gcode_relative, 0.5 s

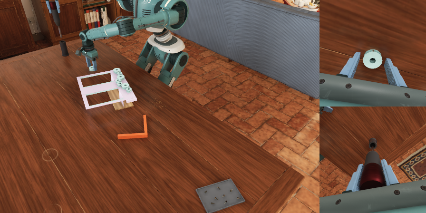R 507 -372 1058, -1 0 -100, 87 -50 0, 38. L 459 -81 777, 0 0 -100, 9 -100 0, 56. Base. Camera 1014 1185 1554, -52 -57 -64, -76 65 2

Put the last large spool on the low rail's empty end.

T1 G91 G1 X0.0 Y0.0 Z0.0 A0.0 B0.0 C0.0 S27.8
T2 G91 G1 X0.2 Y-0.4 Z-0.5 A0.1 B0.0 C-0.2 S36.8
